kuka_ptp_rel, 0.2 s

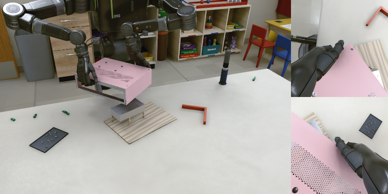R joints 73 79 -102 140 -129 62 -60, 282 -232 183, -15 55 -82, 67 -55 -49, 0, tips 64 96 79, 23 74 100, 5 73 104, -13 68 100, -31 62 86. L joints 81 6 -107 122 62 -93 -113, 299 -26 191, 57 -39 -72, 31 -71 64, 0, tips 63 -96 79, 23 -75 100, 5 -73 104, -12 -68 99, -31 -64 87. Torso joints 388. Base. Camera 1461 -467 792, -79 34 -52, 39 92 0

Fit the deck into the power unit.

R: PTP_REL {A1 0.02, A2 -0.14, A3 0.02, A4 -0.02, A5 0.01, A6 0.11, A7 0.09}
L: PTP_REL {A1 0.01, A2 0.12, A3 -0.01, A4 0.05, A5 -0.03, A6 0.07, A7 -0.06}
SET_base({forward 6.8, left -52.8, turn_left 2.54})
